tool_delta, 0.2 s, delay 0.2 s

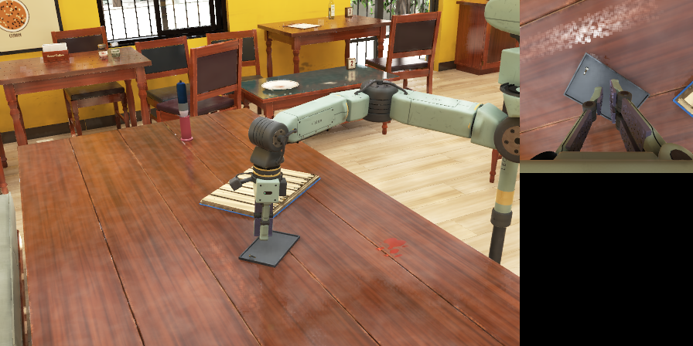R -22 641 1148, -9 100 -2, -10 1 100, 11. Base. Camera 690, -2 39 92, 100 5 0

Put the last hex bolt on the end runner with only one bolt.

R508466502493503558499 B500500500
